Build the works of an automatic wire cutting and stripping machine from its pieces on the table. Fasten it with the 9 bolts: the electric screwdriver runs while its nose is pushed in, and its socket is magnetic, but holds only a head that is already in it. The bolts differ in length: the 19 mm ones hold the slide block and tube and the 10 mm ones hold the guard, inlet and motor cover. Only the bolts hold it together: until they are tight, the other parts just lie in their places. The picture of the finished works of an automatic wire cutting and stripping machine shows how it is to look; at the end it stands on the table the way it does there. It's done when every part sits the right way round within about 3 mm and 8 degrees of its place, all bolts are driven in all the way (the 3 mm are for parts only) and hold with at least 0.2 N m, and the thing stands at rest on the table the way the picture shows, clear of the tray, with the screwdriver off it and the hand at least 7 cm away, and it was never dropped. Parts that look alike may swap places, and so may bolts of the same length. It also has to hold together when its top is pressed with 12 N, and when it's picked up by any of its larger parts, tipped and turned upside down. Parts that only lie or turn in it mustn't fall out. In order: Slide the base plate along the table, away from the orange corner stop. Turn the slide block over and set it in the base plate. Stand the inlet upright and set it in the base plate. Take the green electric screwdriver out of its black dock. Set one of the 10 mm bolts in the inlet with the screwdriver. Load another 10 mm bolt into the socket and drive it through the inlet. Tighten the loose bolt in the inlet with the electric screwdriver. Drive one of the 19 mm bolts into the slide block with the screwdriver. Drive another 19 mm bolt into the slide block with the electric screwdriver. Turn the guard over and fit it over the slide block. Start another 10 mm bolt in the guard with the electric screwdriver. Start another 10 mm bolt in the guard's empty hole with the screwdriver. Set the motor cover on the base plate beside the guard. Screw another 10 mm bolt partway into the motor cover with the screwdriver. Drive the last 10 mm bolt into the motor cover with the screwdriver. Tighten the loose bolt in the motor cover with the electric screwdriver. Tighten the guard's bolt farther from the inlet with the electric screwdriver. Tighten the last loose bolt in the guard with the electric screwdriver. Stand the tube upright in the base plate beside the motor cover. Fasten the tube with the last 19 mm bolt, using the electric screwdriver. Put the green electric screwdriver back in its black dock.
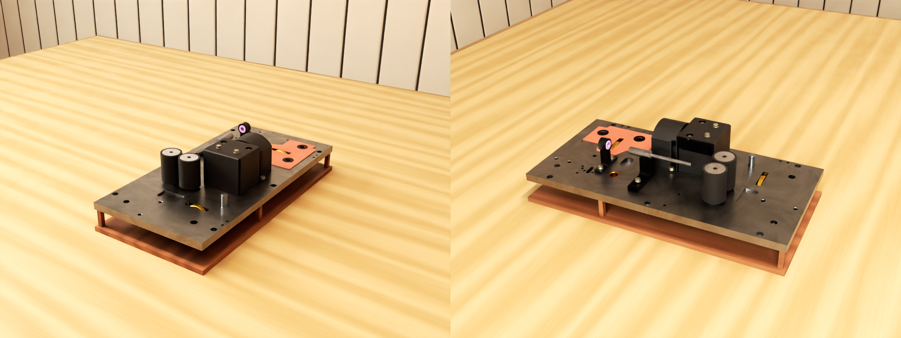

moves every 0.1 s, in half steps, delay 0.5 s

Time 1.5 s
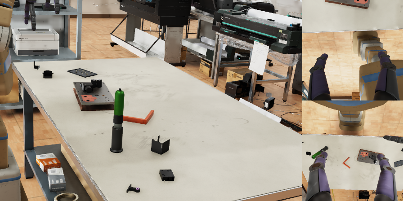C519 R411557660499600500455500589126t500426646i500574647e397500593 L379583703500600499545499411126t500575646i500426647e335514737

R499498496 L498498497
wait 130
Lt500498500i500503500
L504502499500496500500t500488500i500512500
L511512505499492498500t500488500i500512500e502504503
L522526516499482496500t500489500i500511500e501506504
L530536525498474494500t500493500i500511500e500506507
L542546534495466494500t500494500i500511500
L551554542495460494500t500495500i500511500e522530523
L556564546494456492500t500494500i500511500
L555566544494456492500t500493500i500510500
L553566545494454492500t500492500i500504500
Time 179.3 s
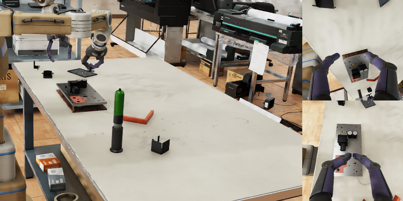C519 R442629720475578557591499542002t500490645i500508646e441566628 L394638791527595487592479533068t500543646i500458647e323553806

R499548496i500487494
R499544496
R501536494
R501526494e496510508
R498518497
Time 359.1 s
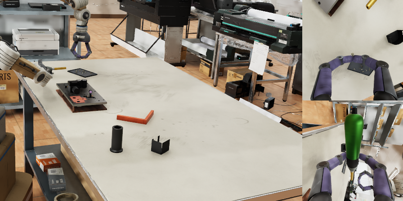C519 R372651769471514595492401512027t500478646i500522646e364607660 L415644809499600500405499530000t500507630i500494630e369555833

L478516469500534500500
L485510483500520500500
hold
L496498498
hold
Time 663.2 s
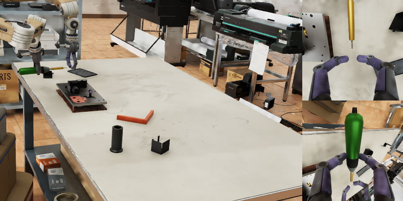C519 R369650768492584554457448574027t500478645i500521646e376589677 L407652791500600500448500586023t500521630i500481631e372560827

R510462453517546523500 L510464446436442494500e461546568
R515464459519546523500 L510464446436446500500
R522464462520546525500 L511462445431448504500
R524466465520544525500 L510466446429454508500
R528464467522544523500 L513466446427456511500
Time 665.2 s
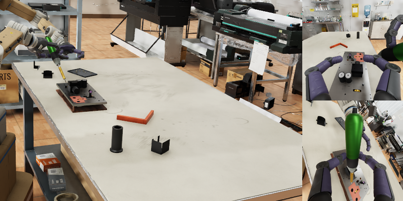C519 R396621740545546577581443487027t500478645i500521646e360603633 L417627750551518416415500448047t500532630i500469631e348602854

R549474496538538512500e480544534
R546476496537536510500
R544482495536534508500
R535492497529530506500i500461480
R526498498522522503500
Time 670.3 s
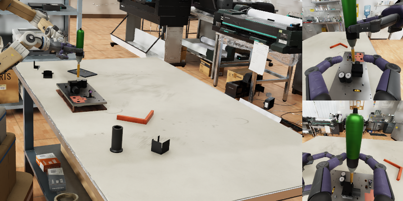C519 R424613737584518552553500415027t500479645i500522646e348625650 L417627750551518416415500448047t500532630i500469631e348602854

hold
hold
hold
hold
hold
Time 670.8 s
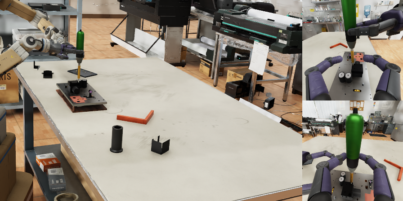C519 R425614737584518552553499415027t500479645i500522646e347626650 L417627750551518416415500448047t500532630i500469631e348602854

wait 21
Rt500527488
hold
hold
hold
hold
hold
hold
hold
hold
hold
hold
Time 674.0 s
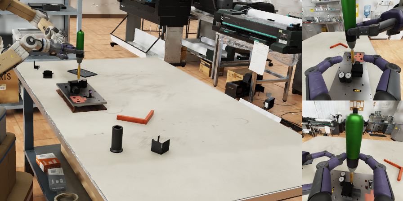C519 R425614737584518552552499415027t500479645i500522646e347626650 L417627750551518416415500448047t500532630i500469631e348602854

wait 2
R496498498
hold
R494498499
R496498501
R497500502
Ri500459477
R497500500
hold
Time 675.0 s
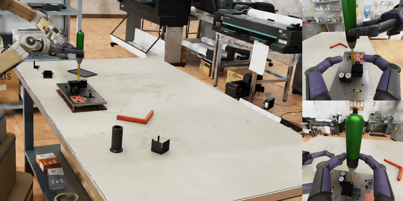C519 R424615737584518552552500415027t500479645i500522646e347626650 L417627750551518416415500448047t500532630i500469631e348602854

R496500498
R497496500
R497496500
hold
hold
hold
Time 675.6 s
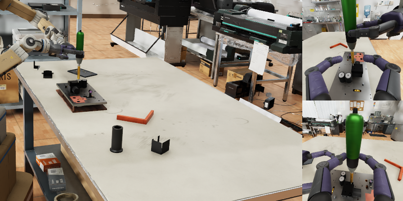C519 R424615738584517552553500415027t500479645i500522646e347626650 L417627750551518416415500448047t500532630i500469631e348602854

hold
hold
hold
hold
hold
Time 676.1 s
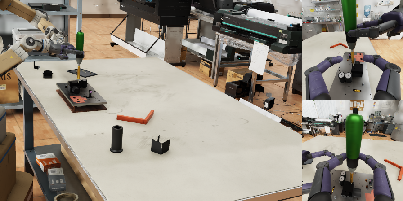C519 R424615738584518552552499415027t500479645i500522646e347626650 L417627750551518416415500448047t500532630i500469631e348602854

R496494498
R495492496
hold
hold
hold
R497498500
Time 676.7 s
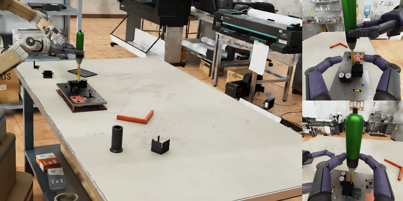C519 R424615738584518552552499415027t500479645i500522646e347626650 L417627750551518416415500448047t500532630i500469631e348602854

hold
R498500501
hold
R498500501
hold
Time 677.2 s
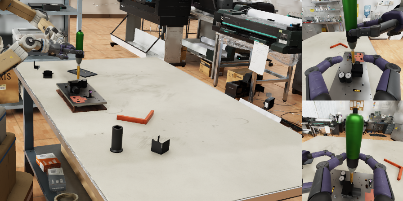C519 R424615737584518552552499415027t500479645i500522646e347626650 L417627750551518416415500448047t500532630i500469631e348602854

R497496500
hold
hold
hold
hold
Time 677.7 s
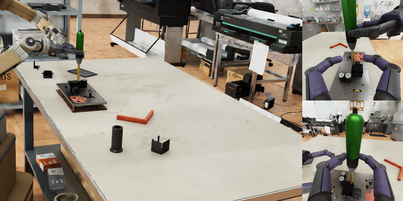C519 R424615738584517552553499415027t500479645i500522646e346626650 L417627750551518416415500448047t500532630i500469631e348602854

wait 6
R497494500
R497492500
R499492498
hold
hold
hold
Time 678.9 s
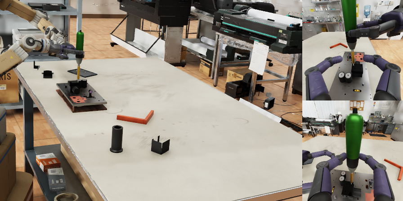C519 R424615738584518552552499415027t500479645i500522646e347626650 L417627750551518416415500448047t500532630i500469631e348602854

R497498500
hold
R496500498
hold
R496500498
Ri500459476
R497500500t500526488
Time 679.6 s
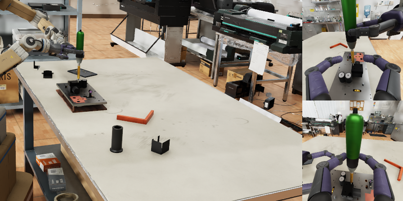C519 R424615738584518552552499415027t500479645i500522646e347626650 L417627750551518416415500448047t500532630i500469631e348602854

R497500500
R497504500
R497504500t500527488
R499504498
R499502498
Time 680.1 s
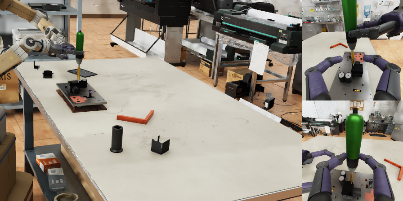C519 R424615737584518552552499415027t500479645i500522646e346627650 L417627750551518416415500448047t500532630i500469631e348602854

R497502500
hold
R496498501
R497498500
R497500500
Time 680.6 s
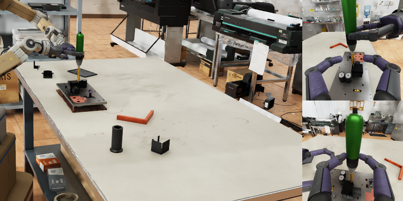C519 R424617737584518552553499415027t500478645i500522646e346627650 L417627750551518416415500448047t500532630i500469631e348602854

R497502500
hold
R497496500i500460477
hold
hold
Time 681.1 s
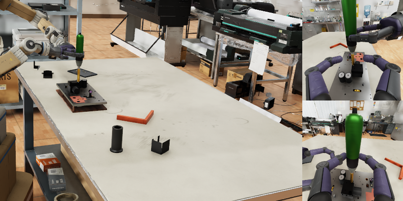C519 R424618738584518552552499415027t500478645i500522646e345627650 L417627750551518416415500448047t500532630i500469631e348602854

hold
hold
hold
hold
hold
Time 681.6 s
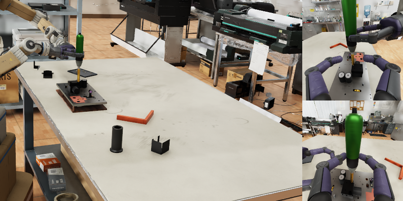C519 R424618738584518552552499415027t500478645i500522646e345627650 L417627750551518416415500448047t500532630i500469631e348602854

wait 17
L499498498
R497498500 L505498486
R497502500 L514500472
R499504498 L527500458
R498506497 L533502451
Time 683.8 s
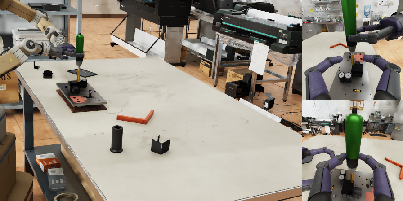C519 R424618738584518552552499415027t500478645i500522646e345627650 L417627750551518416415500448047t500532630i500469631e348602854

L530500453
L525498460t500496500i500505500
R497504500 L516496474
L507496485i500505500
L501498494t500494500i500505500
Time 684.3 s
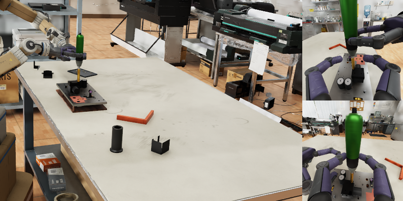C519 R424618738584517552553499415027t500478645i500522646e345628650 L421628744551518416414500448047t500532630i500469631e352603849

R497506500 Li500505500
Li500505500
R496506498 Lt500497500i500505500
R497506500 Lt500503500i500505500
L497498500t500500499i500503499
